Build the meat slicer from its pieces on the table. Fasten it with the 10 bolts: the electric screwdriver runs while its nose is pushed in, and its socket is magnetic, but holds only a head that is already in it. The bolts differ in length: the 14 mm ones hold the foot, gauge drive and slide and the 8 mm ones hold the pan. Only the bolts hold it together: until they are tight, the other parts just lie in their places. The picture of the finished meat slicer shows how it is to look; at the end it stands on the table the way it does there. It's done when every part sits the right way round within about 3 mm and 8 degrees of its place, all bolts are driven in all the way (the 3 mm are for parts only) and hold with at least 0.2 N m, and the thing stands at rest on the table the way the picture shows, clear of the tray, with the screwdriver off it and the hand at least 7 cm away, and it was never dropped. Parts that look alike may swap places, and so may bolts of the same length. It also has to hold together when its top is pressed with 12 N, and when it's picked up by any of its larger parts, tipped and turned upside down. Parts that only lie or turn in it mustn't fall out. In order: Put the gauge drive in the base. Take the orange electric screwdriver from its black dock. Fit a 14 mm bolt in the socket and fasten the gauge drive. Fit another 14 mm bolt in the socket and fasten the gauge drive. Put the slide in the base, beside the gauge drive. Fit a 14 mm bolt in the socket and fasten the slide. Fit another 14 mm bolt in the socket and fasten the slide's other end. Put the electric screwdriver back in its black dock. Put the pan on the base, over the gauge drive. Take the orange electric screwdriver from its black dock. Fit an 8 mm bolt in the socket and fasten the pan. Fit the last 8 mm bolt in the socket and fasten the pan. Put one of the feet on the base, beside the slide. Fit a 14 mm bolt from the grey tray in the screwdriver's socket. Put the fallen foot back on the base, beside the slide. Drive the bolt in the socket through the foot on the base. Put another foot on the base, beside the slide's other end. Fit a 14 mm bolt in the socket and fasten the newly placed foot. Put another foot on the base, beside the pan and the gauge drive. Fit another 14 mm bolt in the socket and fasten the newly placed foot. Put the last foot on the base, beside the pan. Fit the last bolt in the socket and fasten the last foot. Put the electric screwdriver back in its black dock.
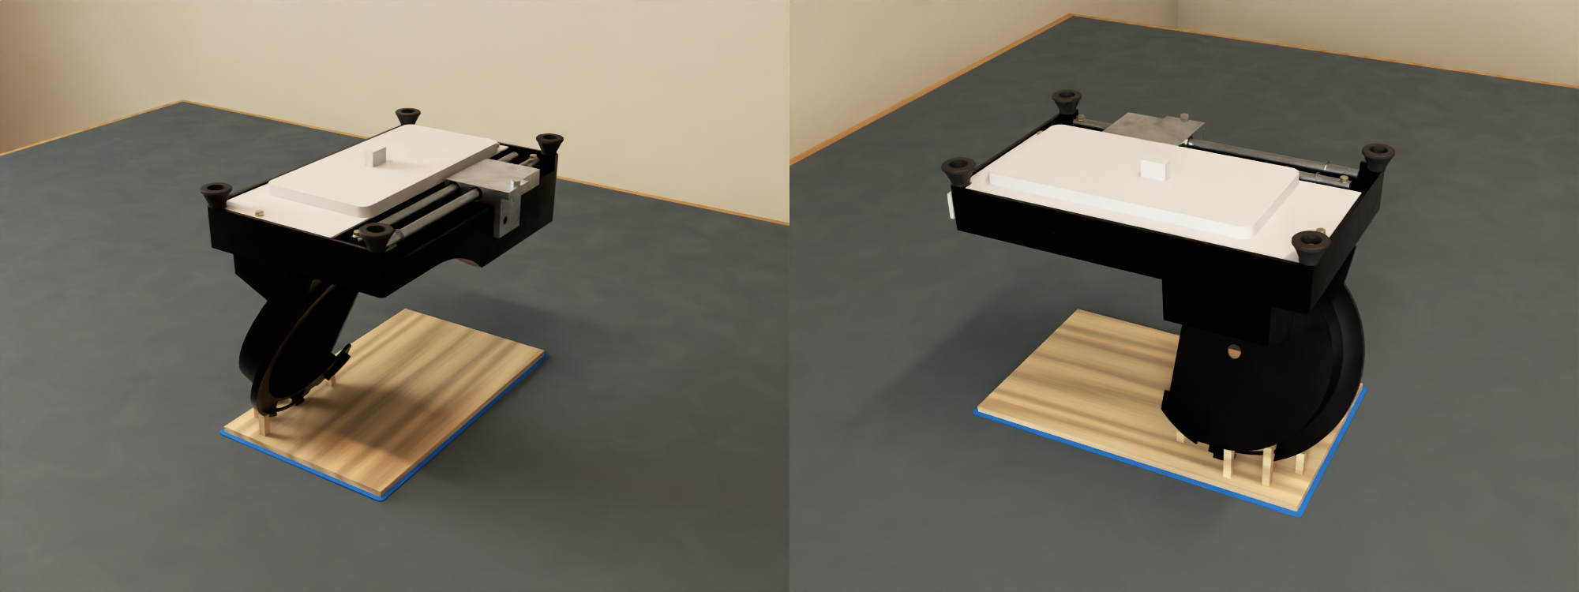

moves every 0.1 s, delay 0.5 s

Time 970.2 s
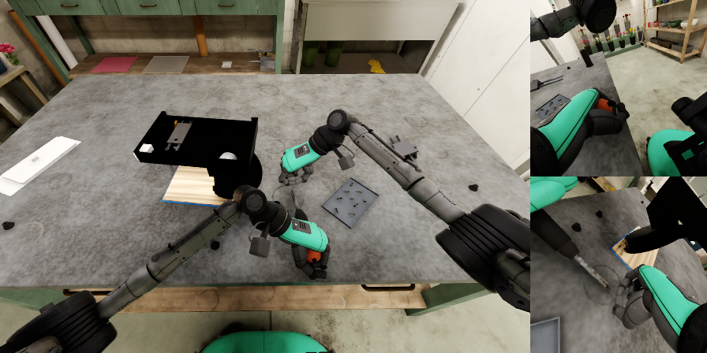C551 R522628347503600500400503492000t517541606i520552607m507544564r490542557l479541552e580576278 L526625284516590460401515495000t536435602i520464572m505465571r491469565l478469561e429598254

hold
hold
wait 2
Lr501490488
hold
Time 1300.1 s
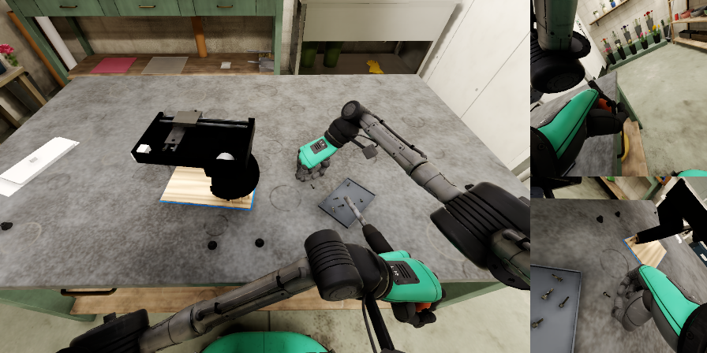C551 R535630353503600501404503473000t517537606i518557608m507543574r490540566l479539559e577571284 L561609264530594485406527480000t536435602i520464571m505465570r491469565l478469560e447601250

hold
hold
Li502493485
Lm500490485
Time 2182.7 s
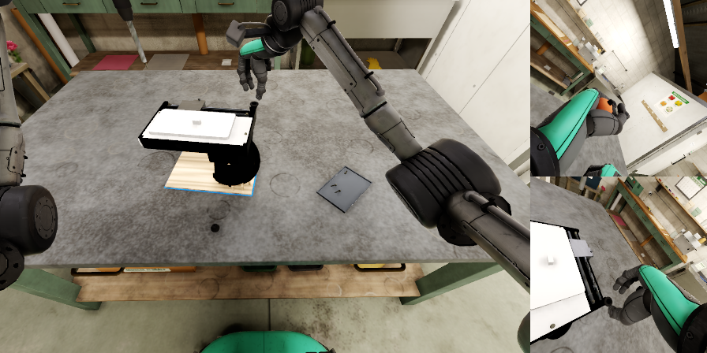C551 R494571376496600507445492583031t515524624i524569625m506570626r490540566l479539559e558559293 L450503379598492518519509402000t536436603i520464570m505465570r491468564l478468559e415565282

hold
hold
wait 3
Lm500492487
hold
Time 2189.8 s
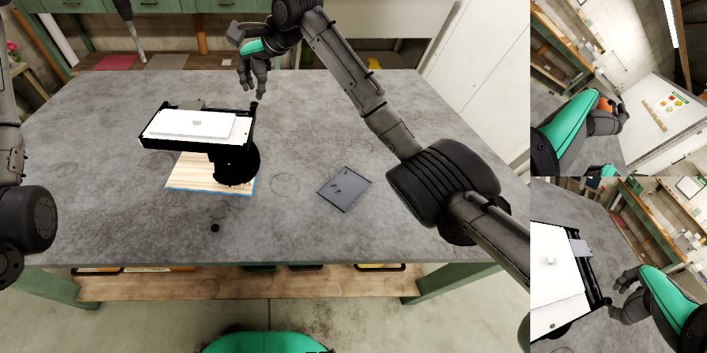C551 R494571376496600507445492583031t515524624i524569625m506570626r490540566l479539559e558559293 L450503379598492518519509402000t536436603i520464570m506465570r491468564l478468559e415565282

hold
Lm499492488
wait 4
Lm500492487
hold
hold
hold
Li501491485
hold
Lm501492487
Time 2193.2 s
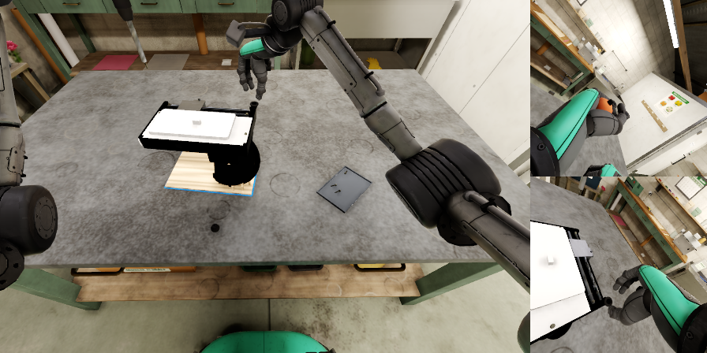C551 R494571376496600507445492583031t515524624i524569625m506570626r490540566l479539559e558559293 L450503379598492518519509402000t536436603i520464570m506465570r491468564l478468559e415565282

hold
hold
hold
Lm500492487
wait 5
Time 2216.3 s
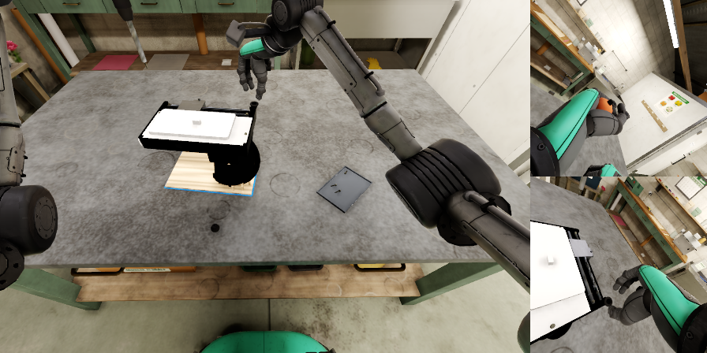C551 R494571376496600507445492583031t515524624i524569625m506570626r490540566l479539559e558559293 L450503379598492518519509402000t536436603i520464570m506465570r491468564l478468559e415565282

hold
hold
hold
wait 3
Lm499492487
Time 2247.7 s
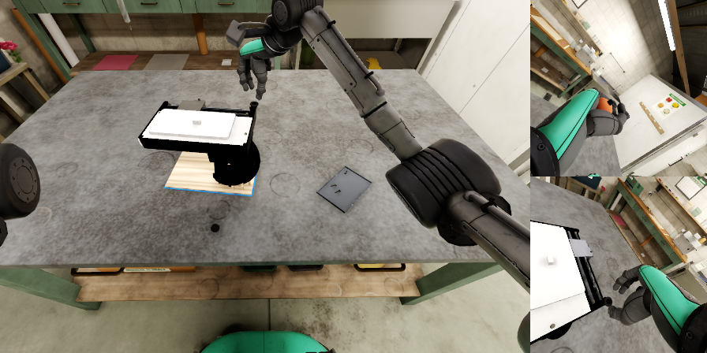C551 R494571376496600507445492583031t515524624i524569625m506570626r490540566l479539559e558559293 L449484380598492518519509402000t536437603i520464570m506465570r491468564l478468559e414552288

hold
hold
Li502491485
Lm500492487
hold
hold
hold
hold
Lm501492488
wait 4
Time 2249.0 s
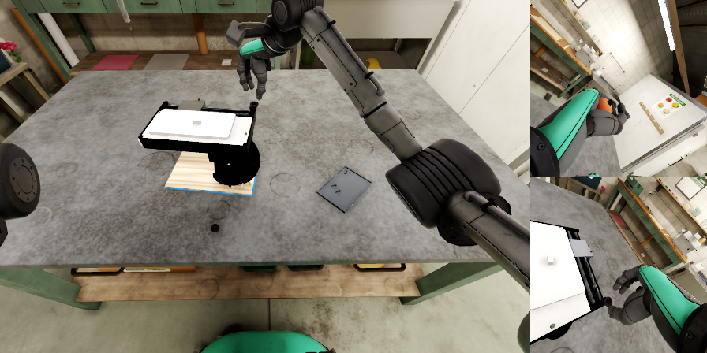C551 R494571376496600507445492583031t515524624i524569625m506570626r490540566l479539559e558559293 L449484380598492518519509402000t536437603i520464570m505465570r491468564l478468559e414552288

hold
Li502490486
hold
hold
Lm500492487
hold
hold
hold
hold
hold
Li501491485
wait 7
Lm499492487
hold
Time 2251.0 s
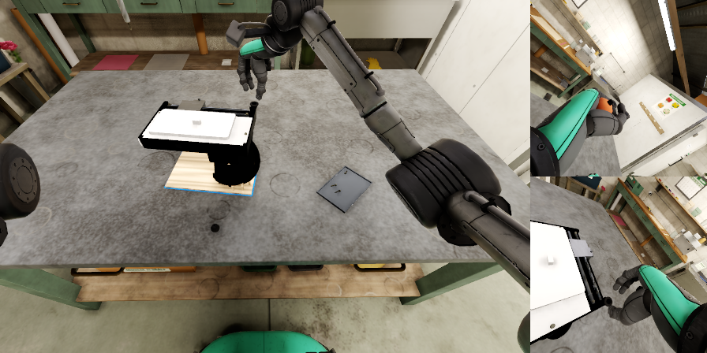C551 R494571376496600507445492583031t515524624i524569625m506570626r490540566l479539559e558559293 L449484380598492518519509402000t536437603i520464570m506465570r491468564l478468559e414552288

hold
hold
hold
Li502491485m500492487
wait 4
Lm501492487
hold
hold
hold
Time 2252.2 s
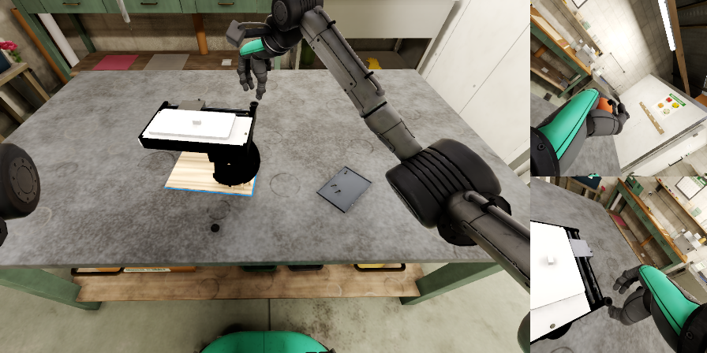C551 R494571376496600507445492583031t515524624i524569625m506570626r490540566l479539559e558559293 L449484380598492518519509402000t536437603i520464570m505465570r491468564l478468559e414552288

hold
hold
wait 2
Lm500492487
hold
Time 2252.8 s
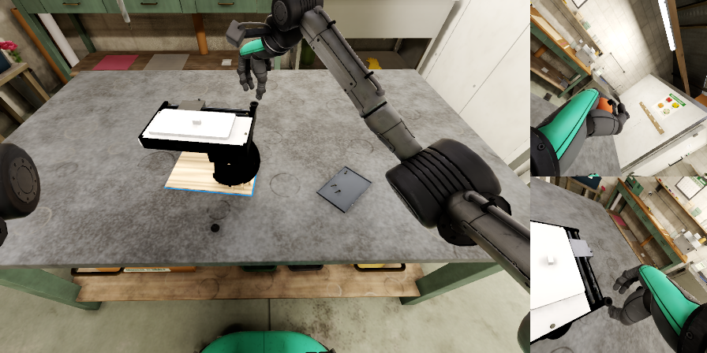C551 R494571376496600507445492583031t515524624i524569625m506570626r490540566l479539559e558559293 L449484380598492518519509402000t536437603i520464570m506465570r491468564l478468559e414552288

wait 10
Li501491485
hold
hold
hold
Lm499492487
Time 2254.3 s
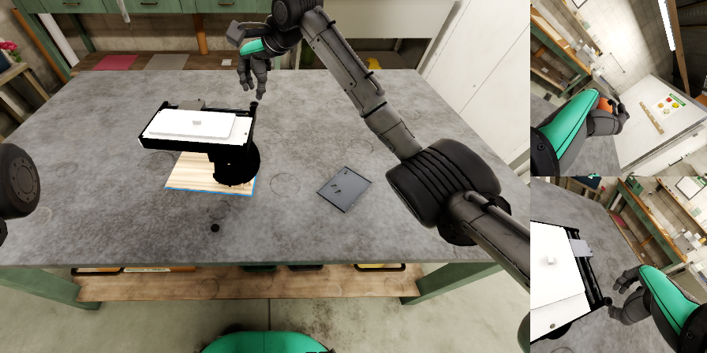C551 R494571376496600507445492583031t515524624i524569625m506570626r490540566l479539559e558559293 L449484380598492518519509402000t536437603i520464570m506465570r491468564l478468559e414552288

hold
hold
hold
hold
Li502491485m500492487
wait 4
Lm501492487r500487490
hold
hold
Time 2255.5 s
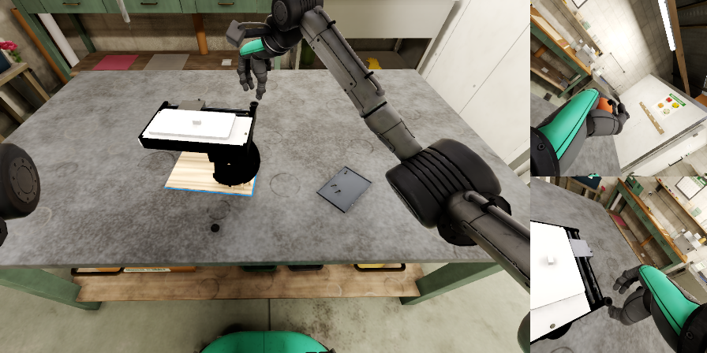C551 R494571376496600507445492583031t515524624i524569625m506570626r490540566l479539559e558559293 L449484380598492518519509402000t536437603i520464570m505465570r491468564l478468559e414552288

hold
hold
Lr500487491
hold
hold
hold
hold
Lm500492487
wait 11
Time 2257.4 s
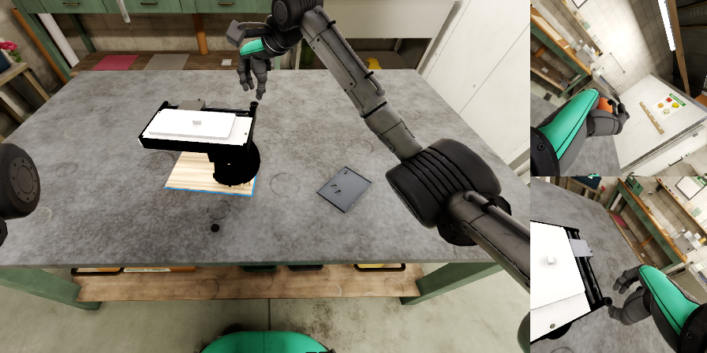C551 R494571376496600507445492583031t515524624i524569625m506570626r490540566l479539559e558559293 L449484380598492518519509402000t536437603i520464570m506465570r491468563l478468559e414552288

Lm499492488
Lr500487492
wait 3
Lm500492487
Lr500487491
hold
Li501491484
hold
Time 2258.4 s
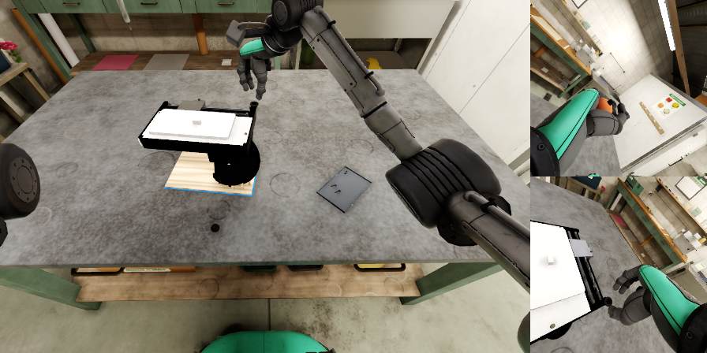C551 R494571376496600507445492583031t515524624i524569625m506570626r490540566l479539559e558559293 L449484380598492518519509402000t536437603i520464570m505465570r491468564l478468559e414552288

hold
Lm501492487
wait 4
Ll500490489
Li502491485
hold
hold
hold
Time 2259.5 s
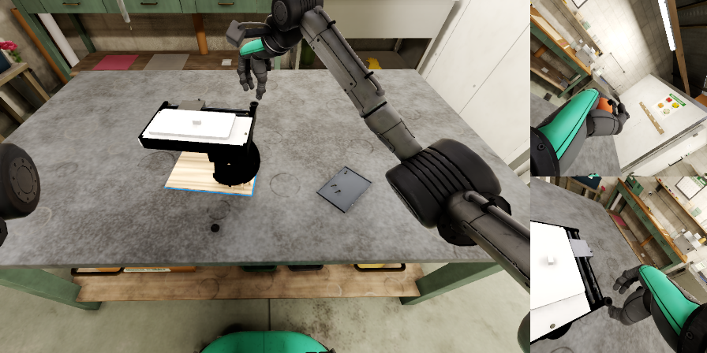C551 R494571376496600507445492583031t515524624i524569625m506570626r490540566l479539559e558559293 L449484380598492518519509402000t536437603i520464570m506465570r491468564l478468559e414552288

Lm500492487
hold
hold
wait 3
Ll500490490
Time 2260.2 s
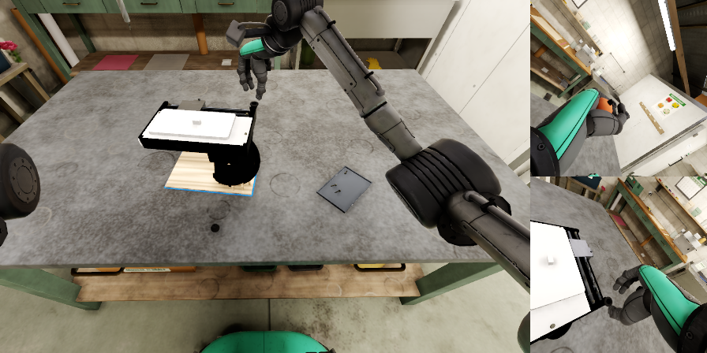C551 R494571376496600507445492583031t515524624i524569625m506570626r490540566l479539559e558559293 L449484380598492518519509402000t536437603i520464570m506465570r491468564l478468559e414552288

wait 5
Lm499492488
hold
hold
hold
Li501491485
hold
Lm500492487
hold
hold
hold
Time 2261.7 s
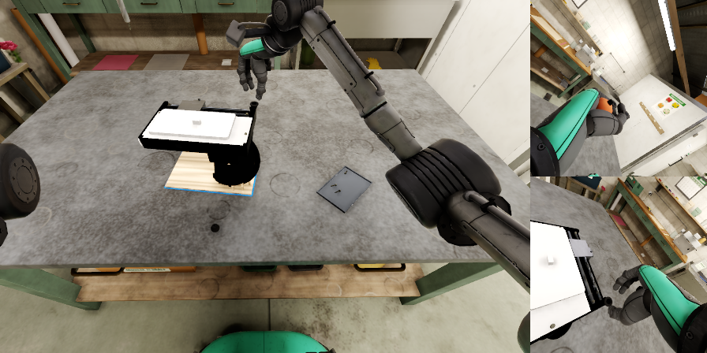C551 R494571376496600507445492583031t515524624i524569625m506570626r490540566l479539559e558559293 L449484380598492518519509402000t536437603i520464570m505465570r491468564l478468559e414552288

Lm501492488
hold
R501497499 L503500499
R502492500 L509504499500499501500
R507488501498501503500 L518509500500498501500
R517487503495502508500 L528514501500496500500
R530490505492503512500e519497500 L537518501500495500500
R540496507489503517500e528497498 L543520501500494501500
R542502509487504520500 L544521501500494501500l499490490
R531509509486504522500 L544521501500494500500m500492487
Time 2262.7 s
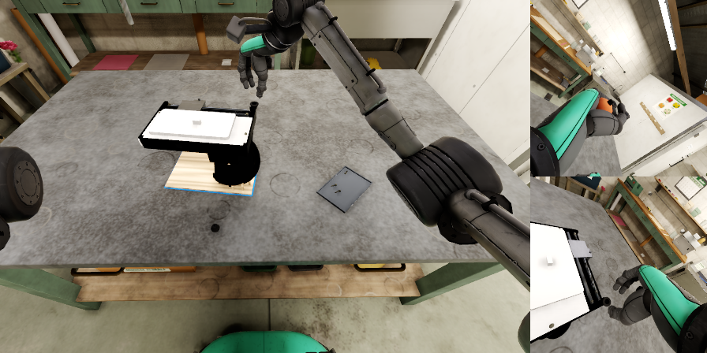C551 R495569376496600507445492583031t515524624i524569625m506570626r490540566l479539559e558559293 L452486380598492519520509402000t536437603i520464570m506465570r491468564l478468559e415553288

R514516509486504521500 L542522501500494500500
R496521509487504520500 L541522502500494500500i502491485
R485523508489504517500 L542523503500494501500e523515497
R485519505492503512500 L543523503500494501500e516510498
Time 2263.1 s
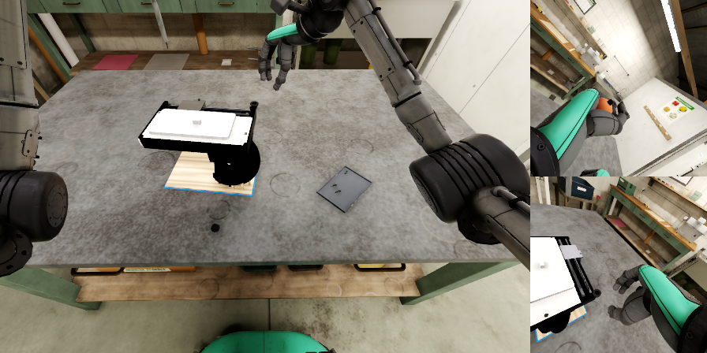C551 R508566378476597494451493587031t515524624i524569625m506570626r490540566l479539559e566557293 L467494381596492527527509404000t536437603i520464570m506465570r491468564l478468559e419562286

R490511503495502507500 L542521501500494500500e512507499
R495504501498501503500 L539521500500494500500e514506498
L534521499500494501500l500490490e514506498
L525521499e509506497
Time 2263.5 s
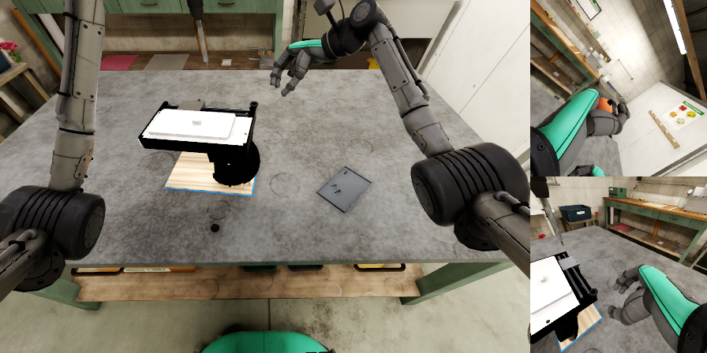C551 R510573381447582478458496590031t515524624i524569625m506570626r490540566l479539559e566559292 L486504382593492535536509407000t536437603i520464570m506465570r491468564l478468559e428570285

L515520500499498501500m499492488e503506497
L506517500e494503497
R500500499 L501515499e489501497
L500510499e490500498
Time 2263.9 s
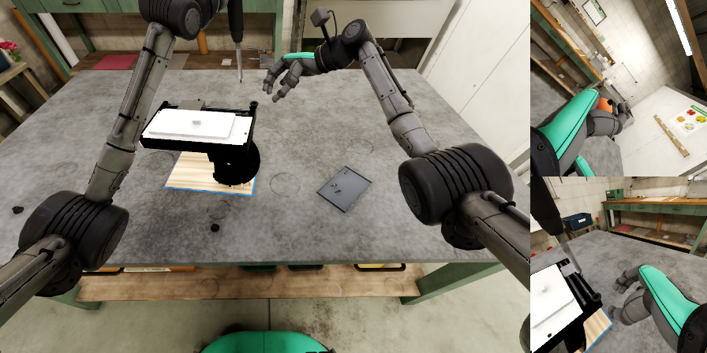C551 R506577383439575474460499592031t515524624i524569625m506570626r490540566l479539559e562560292 L503514383590491543544509411000t536437603i520464570m506465570r491468564l478468559e435574284

L500505499e493499499
Li502490486
hold
Lm500492487
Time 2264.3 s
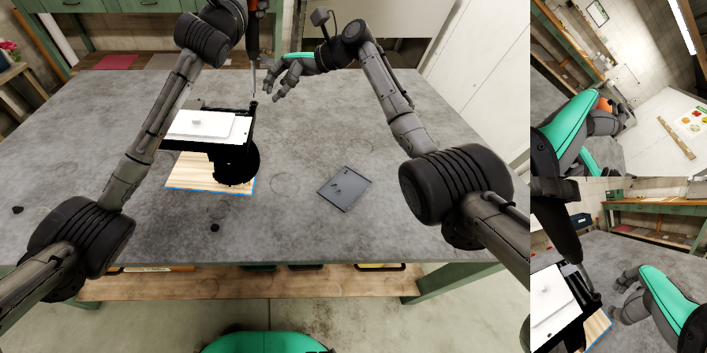C551 R506577382439575475460498592031t515524624i524569625m506570626r490540566l479539559e562560292 L509523383589492546546509412000t536437603i520464570m505465570r491468564l478468559e436576282

hold
hold
hold
hold
hold
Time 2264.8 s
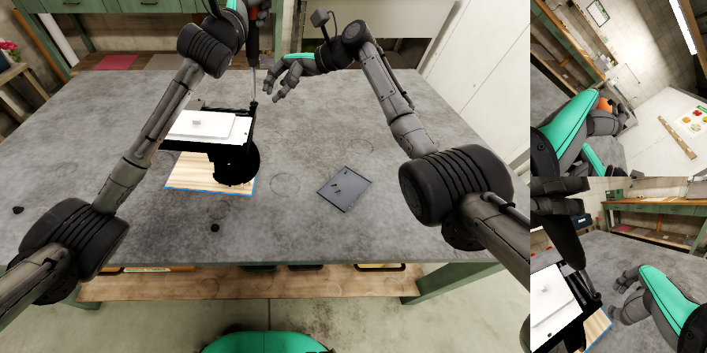C551 R506577382439575475460498592031t515524624i524569625m506570626r490540566l479539559e562560292 L509525383589492546546509412000t536437603i520464570m505465570r491468564l478468559e434576282

hold
hold
Lm501492487
hold
hold
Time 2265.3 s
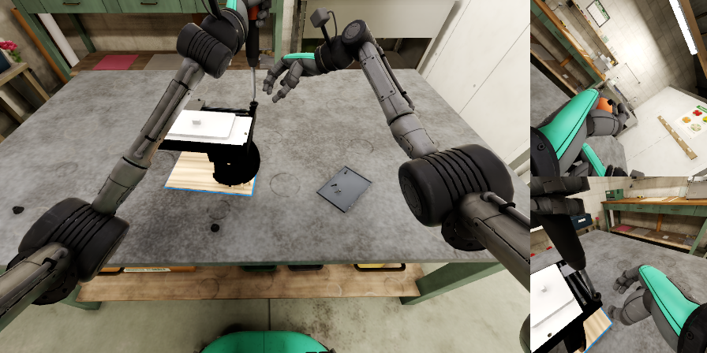C551 R506577382439575475460498592031t515524624i524569625m506570626r490540566l479539559e562560292 L509525383589492546546509412000t536437603i520464570m505465570r491468564l478468559e434576282

Li501491485
hold
hold
Lm500492487
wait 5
Lm499492487
hold
Li502491485
hold
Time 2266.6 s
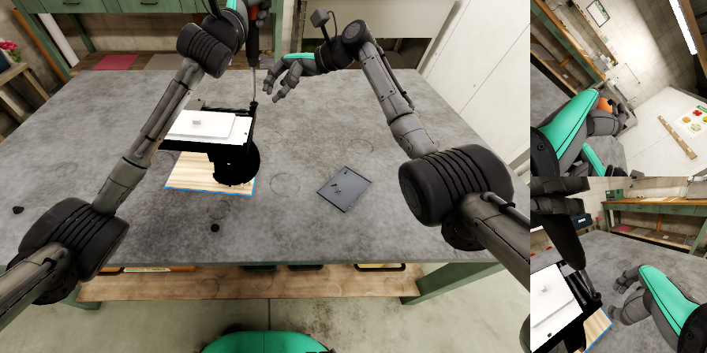C551 R506577382439575475460498592031t515524624i524569625m506570626r490540566l479539559e562560292 L509525383589492546546509412000t536436603i520464570m506465570r491468564l478468559e434576282

hold
hold
hold
hold
Lm500492487
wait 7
Lm501492488
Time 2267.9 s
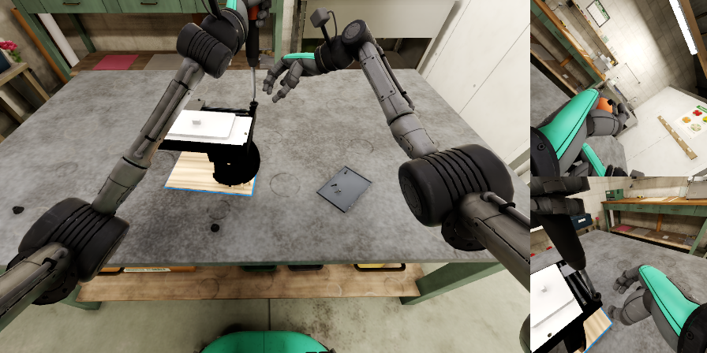C551 R506577382439575475460498592031t515524624i524569625m506570626r490540566l479539559e562560292 L509525383589492546546509412000t536437603i520464570m505465570r491468564l478468559e434576282

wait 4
Lm500492487
hold
hold
hold
Lr500488491
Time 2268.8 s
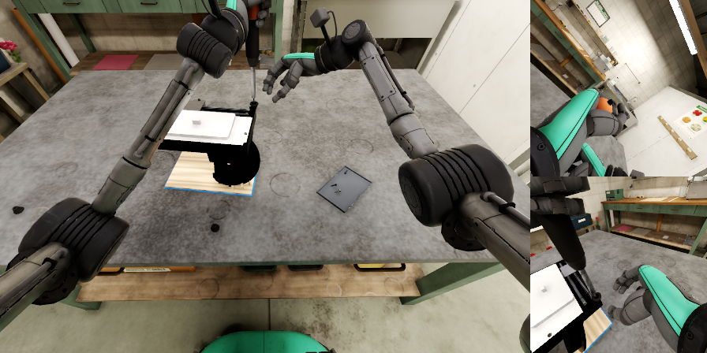C551 R506577382439575475460498592031t515524624i524569625m506570626r490540566l479539559e562560292 L509525383589492546546509412000t536437603i520464570m506465570r491468564l478468559e434576282

hold
hold
Lm499492487
hold
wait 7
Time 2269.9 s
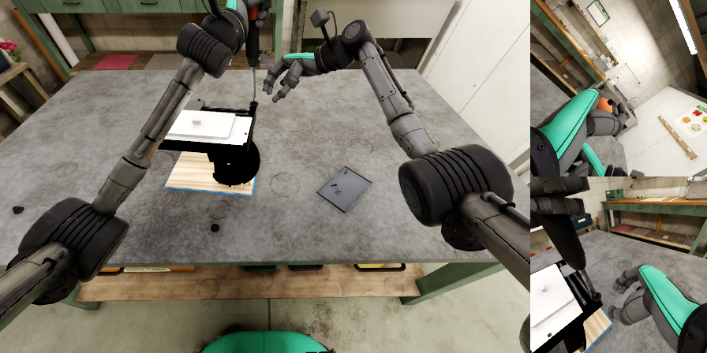C551 R506577382439575475460498592031t515524624i524569625m506570626r490540566l479539559e562560292 L509525383589492546546509412000t536437603i520464570m505465570r491468563l478468559e434576282

Li501491485m500492488
hold
hold
hold
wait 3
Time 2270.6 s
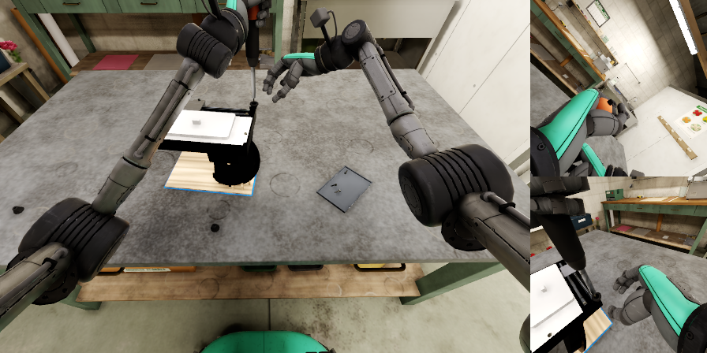C551 R506577382439575475460498592031t515524624i524569625m506570626r490540566l479539559e562560292 L509525383589492546546509412000t536436603i520464570m505465570r491468563l478468559e434576282

hold
Li502491485m501492487
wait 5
Lm500492487
hold
hold
hold
Lr500487491
hold
Lm499492487
hold
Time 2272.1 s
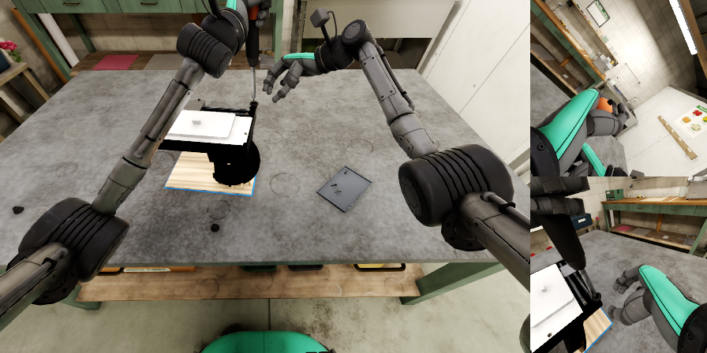C551 R506577382439575475460498592031t515524624i524569625m506570626r490540566l479539559e562560292 L509525383589492546546509412000t536437603i520464570m506465570r491468563l478468559e434576282

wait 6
Lm500492487r499487492
hold
hold
hold
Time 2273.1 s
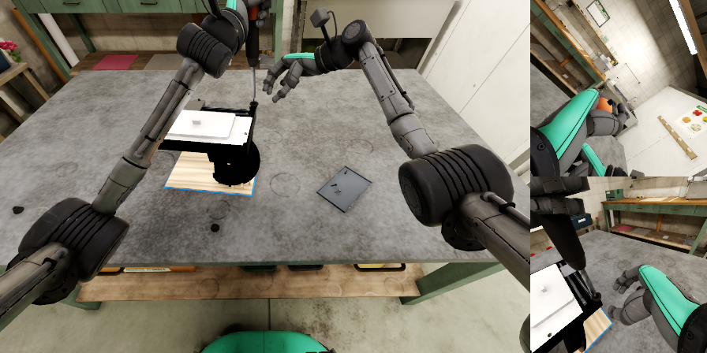C551 R506577382439575475460498592031t515524624i524569625m506570626r490540566l479539559e562560292 L509525383589492546546509412000t536437603i520464570m505465570r491468563l478468559e434576282

hold
Lr500487491
hold
hold
hold
Lm501492487
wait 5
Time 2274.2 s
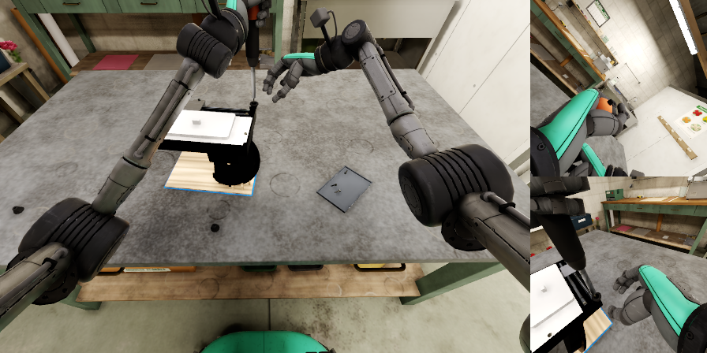C551 R506577382439575475460498592031t515524624i524569625m506570626r490540566l479539559e562560292 L509525383589492546546509412000t536437603i520464570m505465570r491468564l478468559e434576282

hold
Lm500492487
hold
Lr500487491
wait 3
Lm499492488
Li501491485
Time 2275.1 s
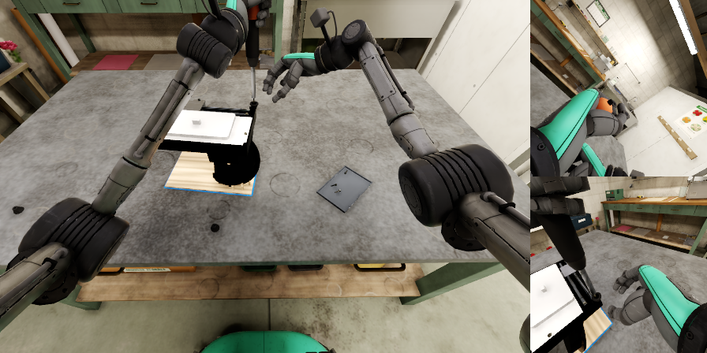C551 R506577382439575475460498592031t515524624i524569625m506570626r490540566l479539559e562560292 L509525383589492546546509412000t536437603i520464570m506465570r491468564l478468559e434576282

hold
hold
hold
hold
Lm500492487
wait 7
Lm501492487
hold
Li502491485
hold
hold
L501501500
L501503501m500492487
L500504501
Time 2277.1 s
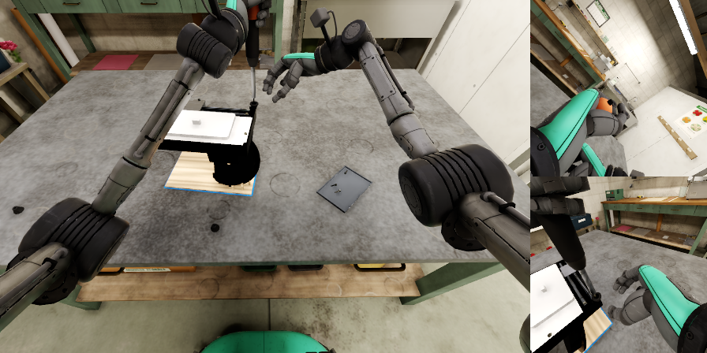C551 R506577382439575475460498592031t515524624i524569625m506570626r490540566l479539559e562560292 L509525383589492546546509412000t536437603i520464570m506465570r491468564l478468559e434576282

L500503500
hold
L500500499
Lr501487491
hold
Lm499492487
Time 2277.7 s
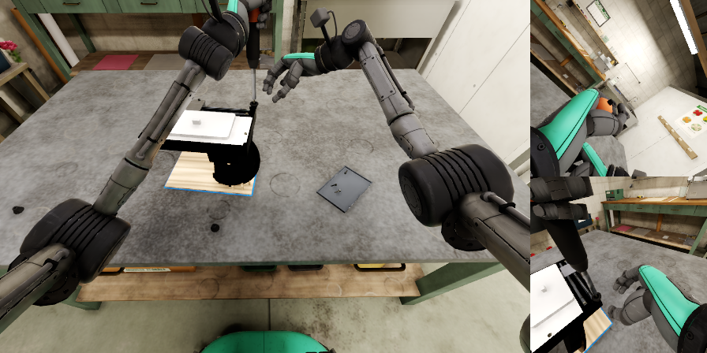C551 R506577382439575475460498592031t515524624i524569625m506570626r490540566l479539559e562560292 L509526383589492546546509412000t536437603i520464570m506465570r491468564l478468559e434577282

Lr500487491
hold
hold
hold
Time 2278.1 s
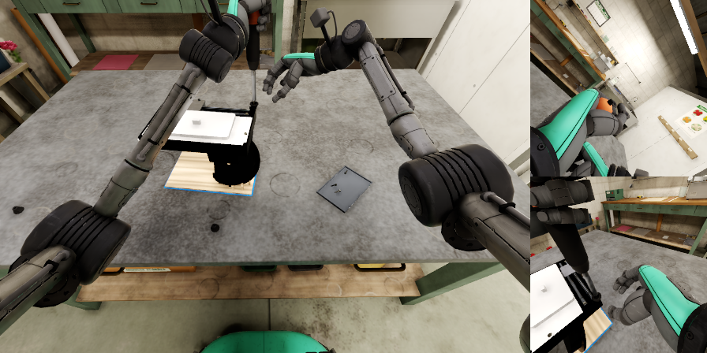C551 R506577382439575475460498592031t515524624i524569625m506570626r490540566l479539559e562560292 L509527383589492546546509412000t536437603i520464570m506465570r491468564l478468559e435577281

Li502491484
hold
hold
Lm500492487
hold
hold
Lr499487491
hold
Li501491485
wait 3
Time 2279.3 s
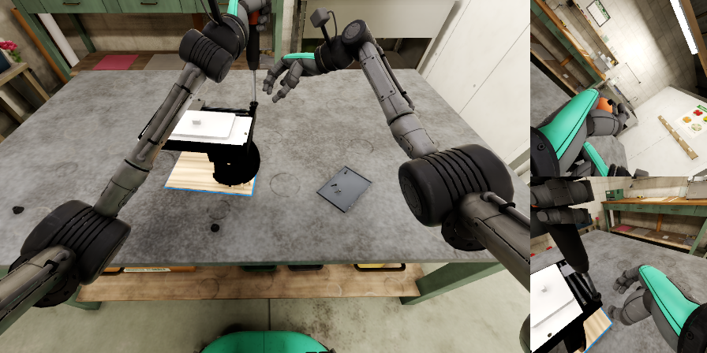C551 R506577382439575475460498592031t515524624i524569625m506570626r490540566l479539559e562560292 L509527383589492546546509412000t536437603i520464570m505465570r491468564l478468559e434577281

hold
hold
hold
Li502491485m501492488
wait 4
L500499499
Lm500492487r500487491
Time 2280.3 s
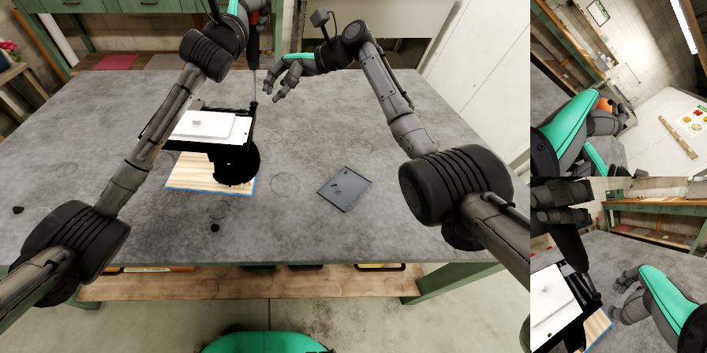C551 R506577382439575475460498592031t515524624i524569625m506570626r490540566l479539559e562560292 L509527383589492546546509412000t536437603i520464570m506465570r491468564l478468559e434577281

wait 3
L500501499
L500502499
L500502499m499492488
Le498499500
hold
hold
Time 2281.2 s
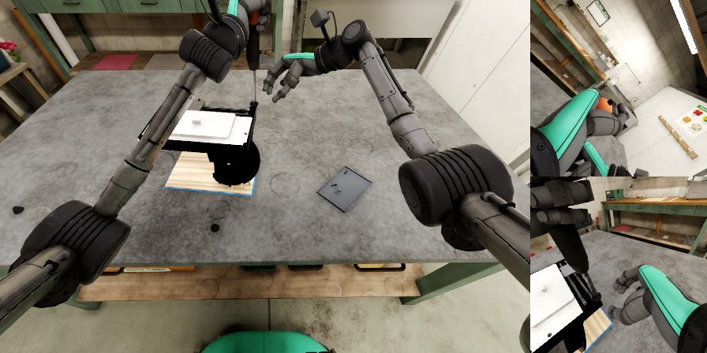C551 R506577382439575475460498592031t515524624i524569625m506570626r490540566l479539559e562560292 L509527383589492546546509412000t536437603i520464570m506465570r491468563l478468559e434577281

hold
hold
hold
Lm500492487
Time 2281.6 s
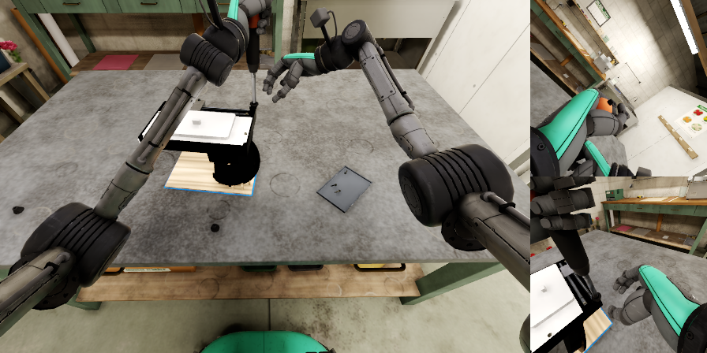C551 R506577383439575475460498592031t515524624i524569625m506570626r490540566l479539559e562560292 L509528383589492546546509412000t536437603i520464570m505465570r491468563l478468559e434578281

hold
Lr500487492
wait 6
Lm501492487
hold
hold
Lr500487491
hold
hold
Lm500492488
hold
hold
hold
hold
hold
Lm499492487
L500500499i501490486l499490489
hold
L500501500
L500501500
L501502499
L501501499
